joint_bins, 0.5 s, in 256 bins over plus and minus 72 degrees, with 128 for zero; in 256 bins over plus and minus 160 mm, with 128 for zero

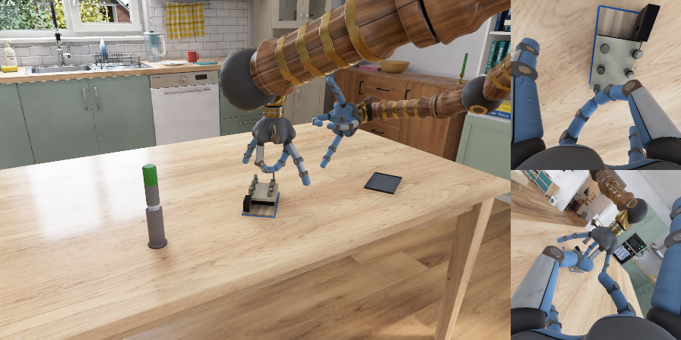R joints 54 50 -73 51 138 -94 -14, 713 -283 193, 0 100 0, 100 0 0, 19, tips 0 -19 162, 146 0 157, 0 20 163, -146 0 158. L joints 9 67 -87 67 69 -82 -31, 743 -75 79, -1 -3 -100, 0 100 -3, 0, tips 0 10 162, 127 0 171, 0 -10 162, -127 0 171. Torso joints 383. Base. Camera 19 726 524, 66 -65 -38, -70 -71 0

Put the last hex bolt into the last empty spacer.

128 128 128 128 128 128 128 26 128 128 128 128 128 128 128 128 128 128 128 128 129 128 128 129 128 128 128 0 128 128 128 128 128 128 128 128 128 128 128 128 128 128 128 128
